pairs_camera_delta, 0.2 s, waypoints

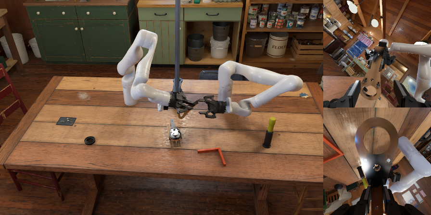R 149 -13 1704, 84 22 49, -4 -89 46, 23. L 230 -6 1764, -91 -3 -41, -6 -98 20, 62. Camera 2060, -4 -80 -60

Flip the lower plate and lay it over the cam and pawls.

R: position x=-6 y=+6 z=+15 rotation rx=-10.0 ry=-6.1 rz=-0.5 grip=-13 | L: position x=+17 y=-5 z=-18 rotation rx=+0.8 ry=+6.9 rz=-9.2
